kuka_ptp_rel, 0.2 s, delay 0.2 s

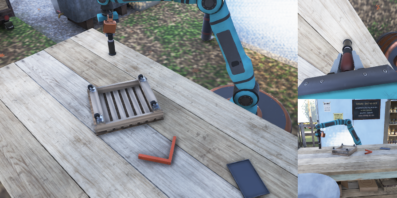R joints 63 23 76 0 80 -126, 431 -744 138, 0 -1 -100, -88 47 0, 30. Base. Camera 1260 389 889, -52 -52 -68, -69 72 -1

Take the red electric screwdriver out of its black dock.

PTP_REL {A1 0.00, A2 -0.09, A3 -0.93, A4 0.00, A5 1.00, A6 0.00}
GRIP(0.0)
